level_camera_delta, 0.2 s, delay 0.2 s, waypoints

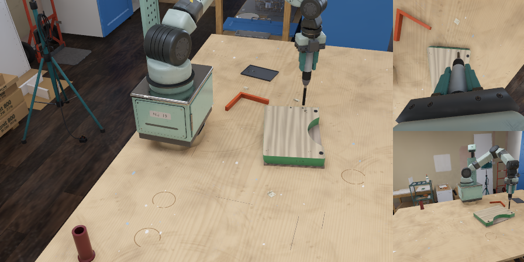R 365 765 1435, 1 100 0, 99 -1 12, 32. Camera 1749, -3 58 81, 100 5 0

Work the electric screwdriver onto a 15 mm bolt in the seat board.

R500499500500500500468
